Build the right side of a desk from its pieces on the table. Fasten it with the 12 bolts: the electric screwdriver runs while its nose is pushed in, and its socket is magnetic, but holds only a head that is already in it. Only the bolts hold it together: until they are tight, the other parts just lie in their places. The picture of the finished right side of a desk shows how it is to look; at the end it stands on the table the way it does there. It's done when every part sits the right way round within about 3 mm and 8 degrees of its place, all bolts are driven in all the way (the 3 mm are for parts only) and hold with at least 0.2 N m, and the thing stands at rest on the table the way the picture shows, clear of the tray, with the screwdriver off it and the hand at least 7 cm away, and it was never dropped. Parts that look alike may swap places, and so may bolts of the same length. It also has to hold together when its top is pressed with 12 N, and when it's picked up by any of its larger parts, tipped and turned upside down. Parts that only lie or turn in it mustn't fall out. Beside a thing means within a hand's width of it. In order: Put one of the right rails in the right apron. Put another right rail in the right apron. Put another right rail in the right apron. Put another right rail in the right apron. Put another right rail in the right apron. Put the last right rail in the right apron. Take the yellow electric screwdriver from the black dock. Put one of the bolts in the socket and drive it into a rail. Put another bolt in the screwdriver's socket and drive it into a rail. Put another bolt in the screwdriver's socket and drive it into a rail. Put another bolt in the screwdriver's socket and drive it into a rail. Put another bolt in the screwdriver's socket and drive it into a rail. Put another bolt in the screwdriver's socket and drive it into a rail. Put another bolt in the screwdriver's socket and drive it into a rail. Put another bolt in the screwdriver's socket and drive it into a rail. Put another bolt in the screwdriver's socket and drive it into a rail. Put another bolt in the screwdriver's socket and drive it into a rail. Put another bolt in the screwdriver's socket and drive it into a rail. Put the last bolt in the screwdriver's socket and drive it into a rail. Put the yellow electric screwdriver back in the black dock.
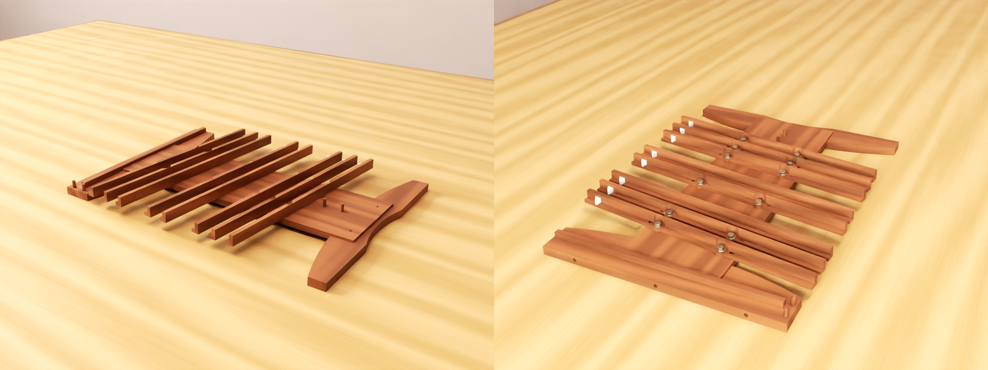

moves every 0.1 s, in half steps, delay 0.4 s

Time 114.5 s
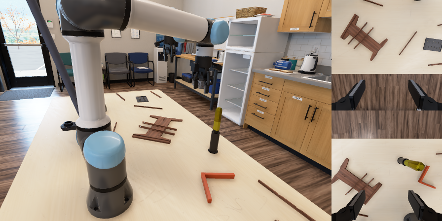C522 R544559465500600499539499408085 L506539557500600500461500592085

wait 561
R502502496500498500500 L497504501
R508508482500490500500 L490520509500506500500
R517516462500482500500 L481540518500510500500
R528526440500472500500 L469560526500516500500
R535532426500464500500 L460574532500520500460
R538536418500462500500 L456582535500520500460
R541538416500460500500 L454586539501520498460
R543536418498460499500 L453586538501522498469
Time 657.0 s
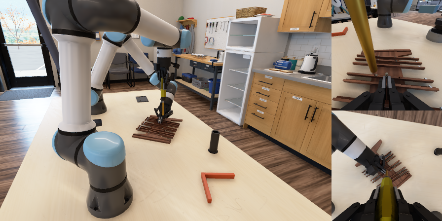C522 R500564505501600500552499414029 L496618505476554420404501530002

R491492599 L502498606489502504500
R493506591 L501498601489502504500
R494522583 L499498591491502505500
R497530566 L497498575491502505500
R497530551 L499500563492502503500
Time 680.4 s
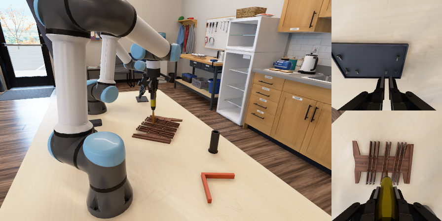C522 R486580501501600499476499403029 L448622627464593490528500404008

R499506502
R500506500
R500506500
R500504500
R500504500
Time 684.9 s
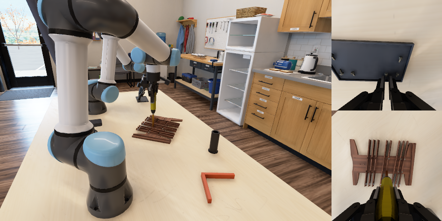C522 R486585501500600499476499403029 L446625627464593489530500405008

hold
R499510502 L500504500
hold
R500510500
hold
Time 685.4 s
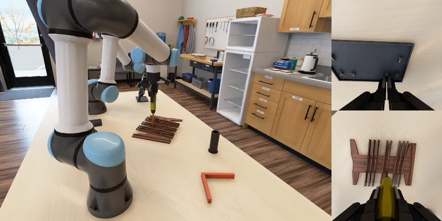C522 R486585501501600499477499403029 L446625627464593489530500405002

R500508500 L500502500500500500506
hold
L500502500500500500495
R500510500 L500496500500500500495
L500502500
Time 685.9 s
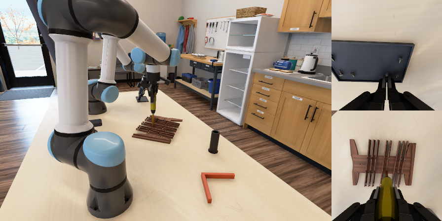C522 R486585501500600499476499403029 L446626627464593489530500405003

hold
hold
hold
hold
hold
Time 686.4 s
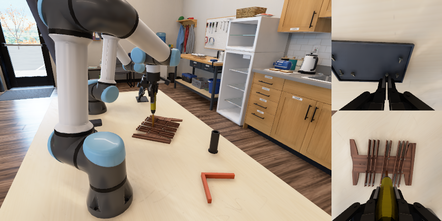C522 R486585501500600499476499403029 L446626627464593488530500405003

hold
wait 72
L502490501
L507472503
L510450502
L507438499
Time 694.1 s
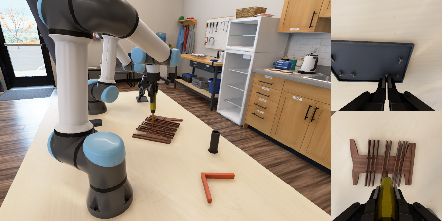C522 R486585501501600499476499403029 L446626627464593488530500405003

L513446471490512498500
L525466439475528493500
L532486418466538492500
L536498409465542491500
L535502406465540491500
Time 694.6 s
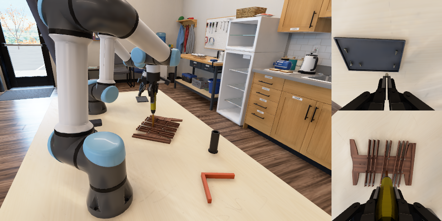C522 R486585501500600499476499403029 L448615626465593488529499404003

L535502402464540488500
R500508500 L534504403463540484500
L535506402462540483500
L536504404462538481500
L538502408465536480500
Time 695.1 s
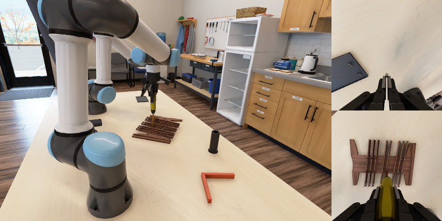C522 R486585501501600499476499403029 L457612603465590474493470405003

L539500406464536478500
L537500405464536478500
R500510500 L537502407465536476500
L536506404464536473500
L536506402463534471500
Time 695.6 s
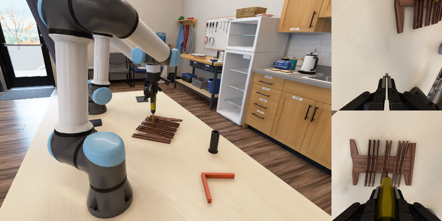C522 R486585501501600499476499403029 L467612577466585459455447429003

L538502403465532469500
L540502404465532469500
L539502406466530468500
L537502407467528466500
L535502406465528465500
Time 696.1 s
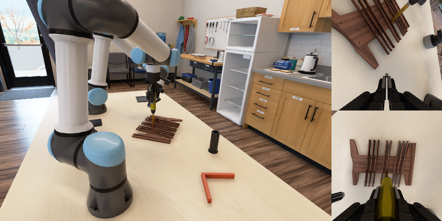C522 R486585501501600499476499403029 L476613551469577444423445468003

L534502408466528463500
L532502407469526462500
L532504413470522465500
L531506420473520466500
L523516442480514476500
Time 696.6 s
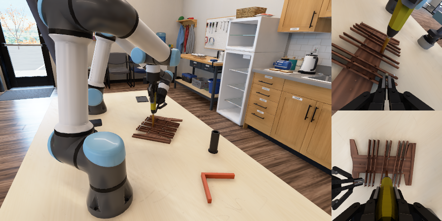C522 R486585501500600499476499403029 L486613526472567431406467507003

L515528465487508485500
L507532484492502492500
L502526495
L500518500
L499510502
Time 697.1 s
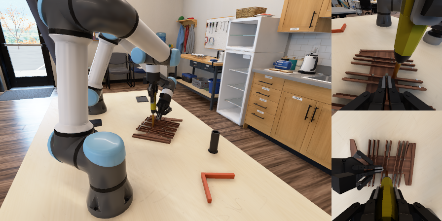C522 R486585501501600499476499403029 L494616506474558422404497529003

L501506503
L502506501
L500504500
hold
hold
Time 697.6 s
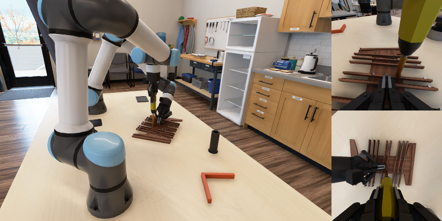C522 R486585501500600499476499403029 L494621505476557421404500530003

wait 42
R500502500
R499492497
R500482496
R500472496
R498456505
R493448521
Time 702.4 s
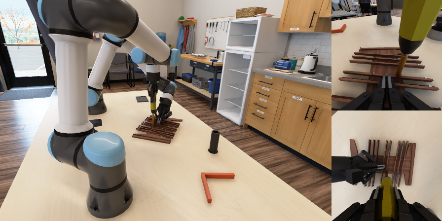C522 R486585501501600499476499403029 L494621505476556421404500529003

R481458544499500502500 L499494502
R468474567 L499478506
R464482582 L501472529
R467482590 L504482561
R482480590 L506492586
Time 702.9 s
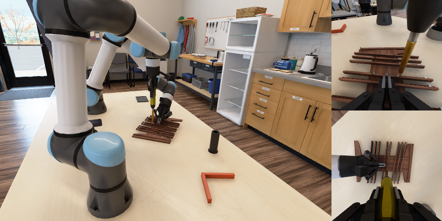C522 R485576503501600500476500403029 L494621505476556421404500529003

R503480589503500503500 L506496596
R529480583 L505496603
R550482575 L507496604
R560484563 L506496596
R560486553 L503498587
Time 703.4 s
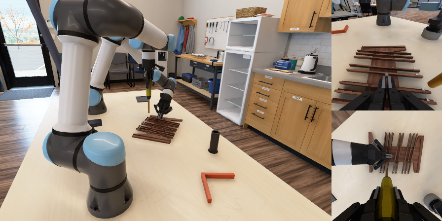C522 R477570524500600499476499403029 L495616517476557421404500529003

R554488541 L501500572
R542490534 L502500560
R533492525 L500500546
R522494519 L499498532
R513496510 L498500519
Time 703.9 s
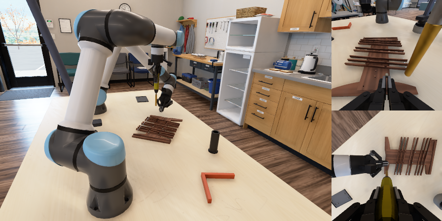C522 R490565543499600500476499403029 L496615543476557421404500529003

hold
hold
hold
L502500501
hold
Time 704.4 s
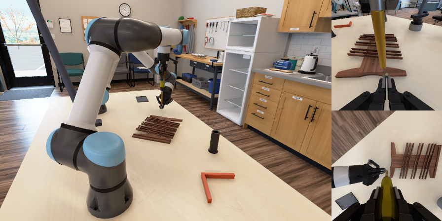C522 R498564549499600500476500403029 L496615554476557421404500529003

hold
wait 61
R498502504499494502500
R498506505500482500500
R495512507500472500500
R492512508502468501500
